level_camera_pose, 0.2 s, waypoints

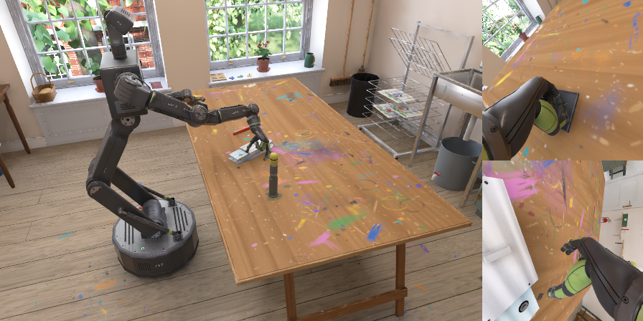R 48 920 1460, -39 83 -41, 88 20 -43, 86, tips 15 -4 124, 24 97 125, 7 98 125, -10 40 66, -21 39 59. L -269 983 2023, 13 99 -6, -46 0 -89, 0, tips 18 -40 105, 19 -53 106, 7 -44 67, -10 -41 59, -21 -40 54. Base. Camera 980, -2 55 84, 100 3 0
R512730615461583459588520457086t500500500i500500500m500500500r500500500l500500500 L433746756513599494454500411000t500500500i500500500m500500500r500500500l500500500 B500500500

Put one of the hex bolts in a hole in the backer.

Rl500500499 L433744755513599494453500412000t500498499i500501500m500500499l500499499
